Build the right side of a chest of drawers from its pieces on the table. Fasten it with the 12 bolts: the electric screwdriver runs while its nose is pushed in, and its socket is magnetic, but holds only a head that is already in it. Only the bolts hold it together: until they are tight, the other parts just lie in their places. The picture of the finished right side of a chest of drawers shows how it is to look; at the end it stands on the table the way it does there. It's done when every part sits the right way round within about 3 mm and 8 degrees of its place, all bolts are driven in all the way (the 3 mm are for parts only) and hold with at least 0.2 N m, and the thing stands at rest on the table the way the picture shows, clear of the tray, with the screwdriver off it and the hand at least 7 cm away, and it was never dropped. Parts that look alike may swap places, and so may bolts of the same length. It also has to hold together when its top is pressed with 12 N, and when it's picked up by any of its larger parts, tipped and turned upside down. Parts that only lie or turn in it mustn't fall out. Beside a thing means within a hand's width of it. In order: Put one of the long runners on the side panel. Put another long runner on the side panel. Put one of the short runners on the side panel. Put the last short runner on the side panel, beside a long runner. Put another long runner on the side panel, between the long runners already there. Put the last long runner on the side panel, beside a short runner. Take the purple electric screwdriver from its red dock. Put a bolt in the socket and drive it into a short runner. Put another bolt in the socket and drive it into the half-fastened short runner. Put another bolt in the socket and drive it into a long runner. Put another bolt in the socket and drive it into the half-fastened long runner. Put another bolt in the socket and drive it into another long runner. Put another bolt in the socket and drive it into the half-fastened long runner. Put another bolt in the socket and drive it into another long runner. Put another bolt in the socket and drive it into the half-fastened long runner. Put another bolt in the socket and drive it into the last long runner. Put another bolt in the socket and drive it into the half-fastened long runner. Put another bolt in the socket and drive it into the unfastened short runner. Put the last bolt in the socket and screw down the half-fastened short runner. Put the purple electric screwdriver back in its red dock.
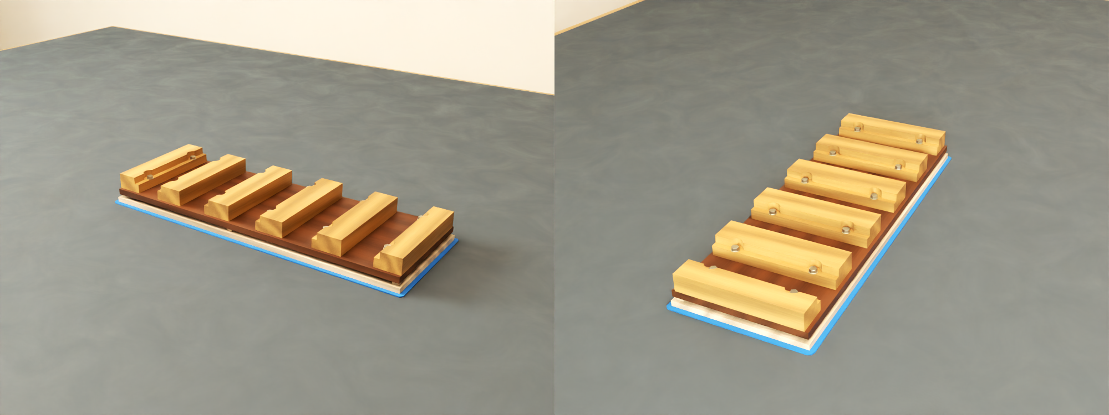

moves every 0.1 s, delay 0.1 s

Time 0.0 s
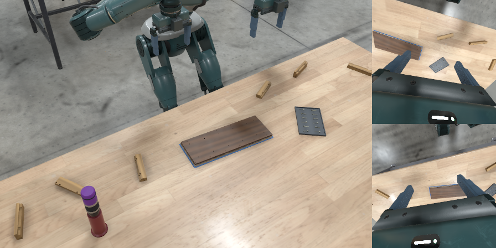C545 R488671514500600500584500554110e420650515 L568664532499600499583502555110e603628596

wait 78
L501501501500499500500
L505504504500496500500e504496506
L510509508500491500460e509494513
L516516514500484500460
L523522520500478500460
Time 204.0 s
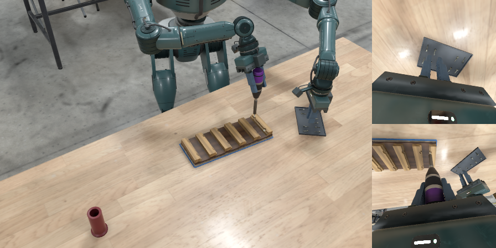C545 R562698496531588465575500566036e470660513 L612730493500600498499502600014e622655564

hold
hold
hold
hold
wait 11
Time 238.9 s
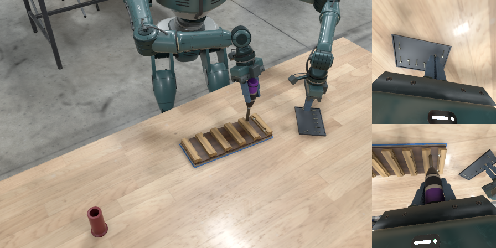C545 R557705490525592469577500564036e468662512 L614732510500600498512502599002e631657580

L500496500
hold
hold
hold
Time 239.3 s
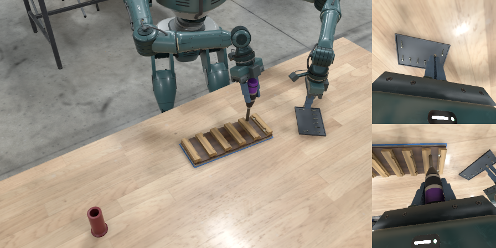C545 R557705490526592469577500564036e468662512 L614729510500600498512502599002e632656580

hold
hold
hold
R500506500
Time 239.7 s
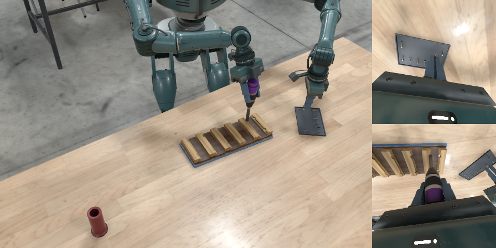C545 R557705490526592469577500564036e468662512 L614729510500600498512502599002e632656580

hold
hold
hold
hold
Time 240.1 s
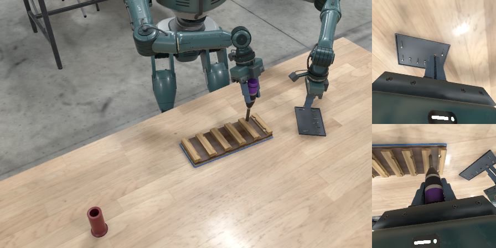C545 R557705490526592469577500564036e468662512 L614729510500600498512502599002e632656580

R500506500
hold
hold
hold
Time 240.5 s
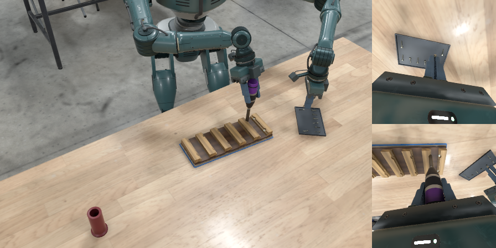C545 R557705490525592469577500563036e468662513 L614729510500600498512502599002e632656580

hold
R499506500
hold
hold
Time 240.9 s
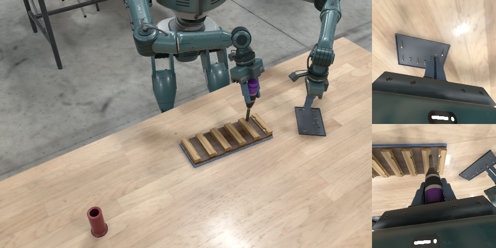C545 R557705490525592469577500564036e468662513 L614729510500600498512502599002e632656580

hold
hold
R500506500
hold
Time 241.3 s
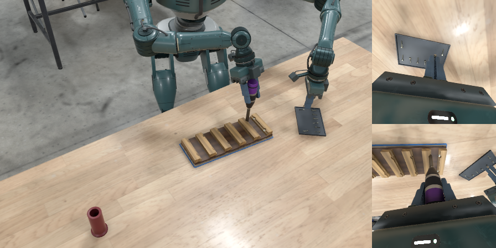C545 R557706490526592469577500564036e468662512 L614729510500600498512502599002e632656580

hold
hold
R499505500
hold
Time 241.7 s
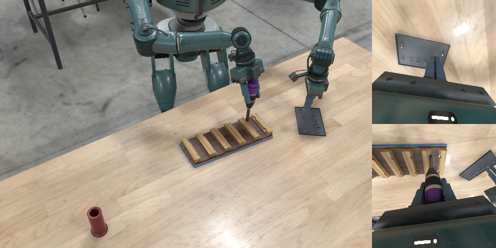C545 R557706490525592469577500563036e468662513 L614729510500600498512502599002e632656580

R499506500
hold
hold
hold
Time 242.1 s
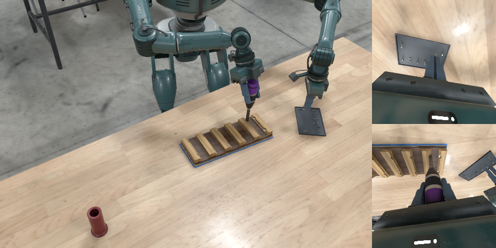C545 R557706490526591469576500564036e468662512 L614729510500600498512502599002e632656580

R499506500
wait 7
R500503500
R500500500
R500498500
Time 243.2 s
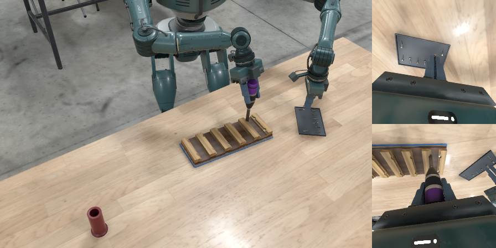C545 R557706490526591469577500564036e468662513 L614729510500600498512502599002e632656580

R500497500 L499500500500500501500
R499496500 L493499499499499504500
R499494500 L484498497499498508500
R499490500 L471496496498497514500
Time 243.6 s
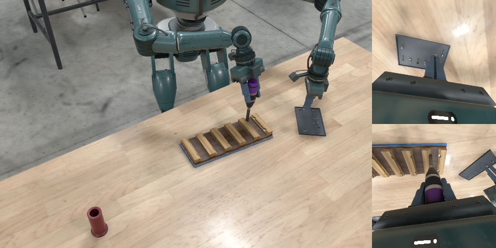C545 R557705490525592469577500563036e468662512 L613729509497600498512502599002e632656580

R500488500 L459496495498497520500
R500484500e502496500 L448494493497496525500
R499479500 L441493491498495529500
R495473501500501500500 L438491490498495531500
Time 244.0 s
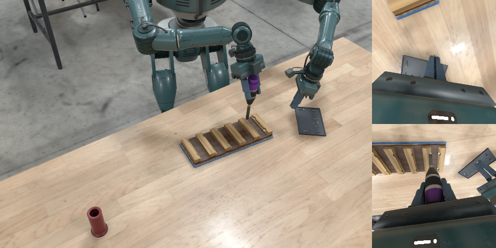C545 R557700490525592469577500563036e468660512 L597727507472596494506508600002e631659580

R490470501500503500500 L440491490498495531500
R481468501500505500500 L441489490498496531500
R472468501500507500500 L442489489499496531500
R463469501500509500500 L443488489500496531500e486527492
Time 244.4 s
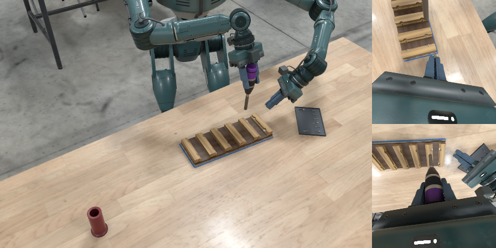C545 R553688490524592468580500560036e465654511 L571724503434574489495510599002e628667578

R460472501500510501500 L443488489500497531500
R463480502500509501500 L443488490500497531500
R471487503500507500500 L446489491500498530500
R481496503500504500500 L455491493500498525500
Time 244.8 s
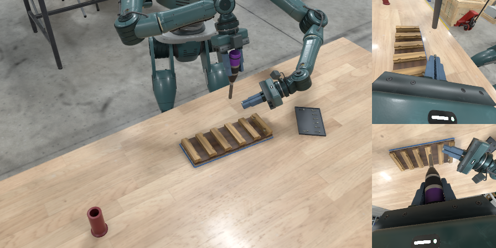C545 R538677491520592465587500550036e454649509 L547719498409539486487506599002e621680574

R489500502500502500500 L465492495500499520500
R496502501 L477495497501499513500
L487498498501500507500
hold
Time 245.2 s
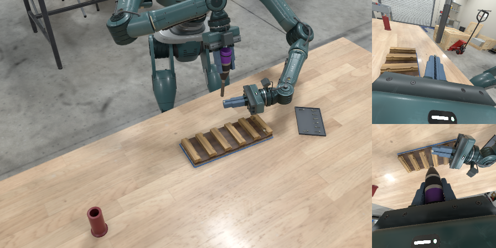C545 R532677492519592465589500546036e450649509 L532716496402510484484501599002e611692572

L499500500
L500500500
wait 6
R500501500
R500507501
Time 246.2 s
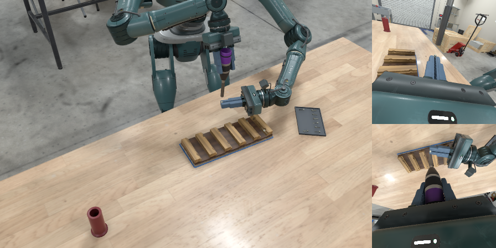C545 R532677492518592465589500546036e450650509 L530716495402508484484500599002e609693572

R500514501
R500513501
R500508501
R500504501
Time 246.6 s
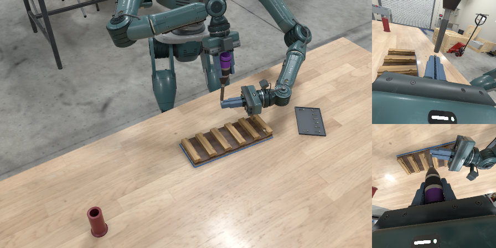C545 R532681492518592465589500546036e449652509 L530716495402508484484500599002e609693572

R500504500
R500504499
R500504500 L500499500
R500504500 L500498500499500501500
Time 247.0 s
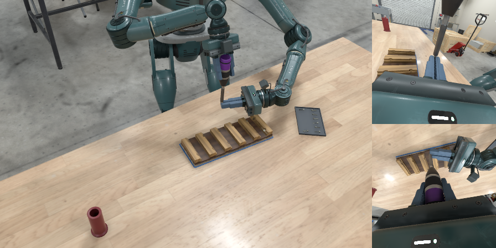C545 R532683492519592465589500546036e449653509 L531716495402509484484500599002e609693572

R499505501
R499505501
hold
R499504500
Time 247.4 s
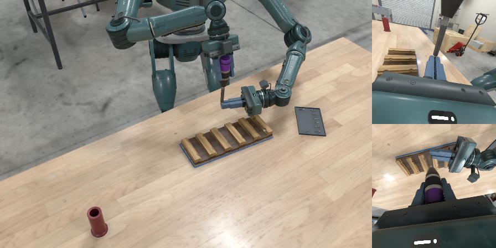C545 R532684492519591464589499546036e449653509 L531716496402509484484501599003e609693572

L500497500
hold
hold
R499500500
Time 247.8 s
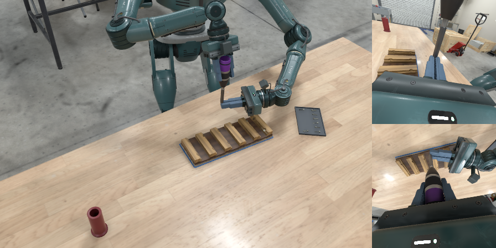C545 R532684492519592465589499546036e448654509 L530716496402508484484501599002e609693572

R499499500
R500498500
hold
hold
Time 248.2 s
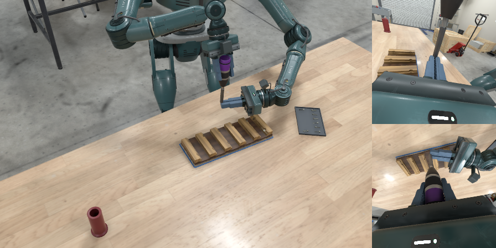C545 R532684492519592465589500546036e448653509 L530716495402508484484501599002e609693572

hold
hold
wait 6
L500500500500500500515
R500499500 L500500500500500500510
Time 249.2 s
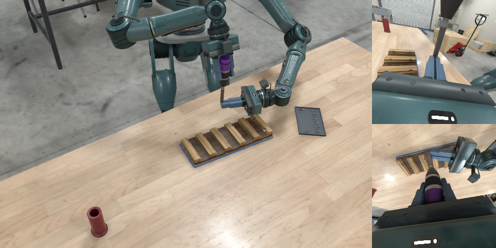C545 R532684492519592465589500546036e449653509 L530716496402508484484501599002e609693572

hold
hold
R500497501 L501500501
R500494501 L504500501
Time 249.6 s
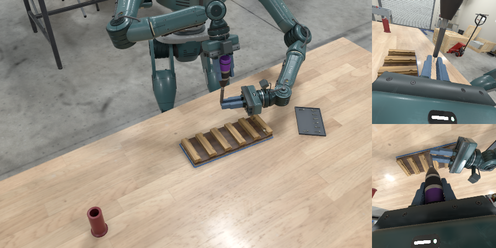C545 R532684492518592465589500546036e449653509 L530716495402508484484501599012e609693572

R502492499 L509501501502500499500
R508492497500499500500 L516501501506499498505
R515494494499498499500 L522502502512498496500
R524498489498496499500 L528503502519497493500
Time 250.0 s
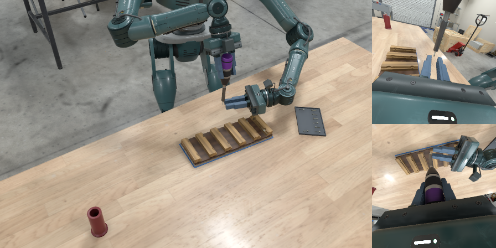C545 R534681491519592465588500547036e450652509 L535716496402511484483495598017e611692573

R532504485498494499500 L532504501526496491497e521473500
R540512481497493498500 L534504500533493489500
R545519480497493497500 L534505500536490487500
R543521481497493497500 L535506501537487486500
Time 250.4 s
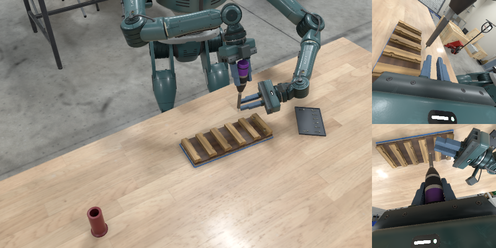C545 R548685484524590464584500554036e460652510 L548717496406530484472460587014e619682573

R537521483497493498500 L536506501536485486500
R526520487497495499500 L536505501535483486500
R516519492498497499500 L535505501534480486500
R507515496e505512503 L535505502533478485500
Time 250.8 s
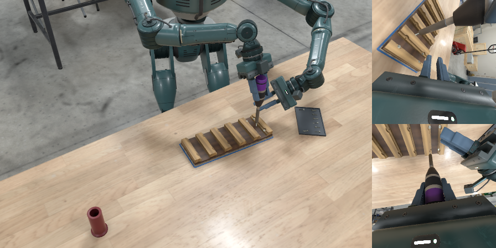C545 R562694478528588463579500561036e472655512 L563719497418555486446432549014e625669573

R502511499 L536505502531476485500
R500506500 L537505501529474485500
L537504501527472485500
L537504501525471484500e500475495
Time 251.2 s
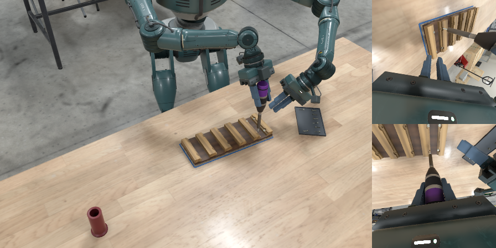C545 R563698477529588462579500561036e474659513 L578721497436576489424435495014e628658573

L537504500524470484500
L537503500521468484500
L537504500519466483500
L537503501516465483500
